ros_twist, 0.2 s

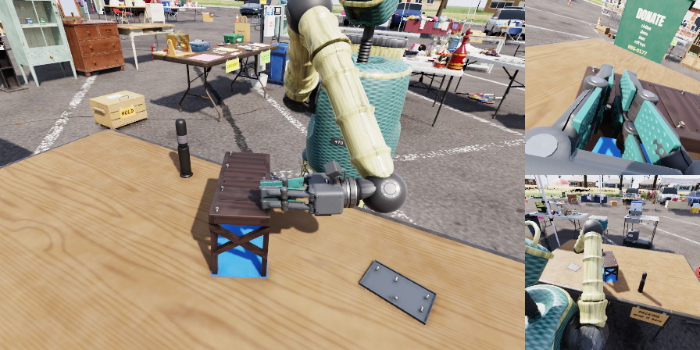R 799 -26 218, 38 -92 -12, -92 -38 0, 10. Base. Camera 1244 162 564, -77 -36 -53, -45 89 5

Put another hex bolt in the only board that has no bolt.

twist: {linear: {x: -0.008, y: 0.043, z: 0.028}, angular: {x: 0.10, y: -0.09, z: 0.00}}
gripper: {position: 0.010}
cmd_vel: {linear: {x: 0.000, y: 0.000}, angular: {z: 0.00}}
